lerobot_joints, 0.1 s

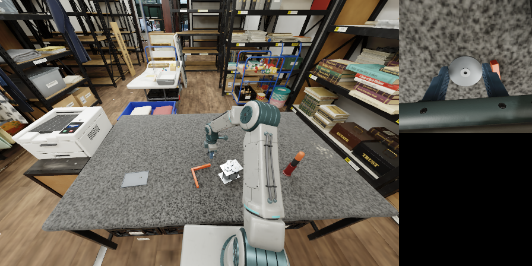R joints 8 48 25 95 -28 43 -68, 600 96 64, 0 0 -100, -99 -17 0, 49. Torso joints 504. Base. Camera 8 153 764, 75 2 -66, 3 -100 0
{"j1.pos": 7.8, "j2.pos": 48.3, "j3.pos": 25.5, "j4.pos": 95.5, "j5.pos": -28.1, "j6.pos": 42.5, "j7.pos": -68.5, "grip.pos": 44, "t1.pos": 504.4, "forward.pos": 0.0, "left.pos": 0.0, "turn_left.pos": 0.0}

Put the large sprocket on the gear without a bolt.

{"j1.pos": 12.7, "j2.pos": 42.0, "j3.pos": 27.9, "j4.pos": 103.9, "j5.pos": -28.2, "j6.pos": 41.0, "j7.pos": -73.5, "grip.pos": 35, "t1.pos": 504.4, "forward.pos": 0.0, "left.pos": 0.0, "turn_left.pos": 0.0}
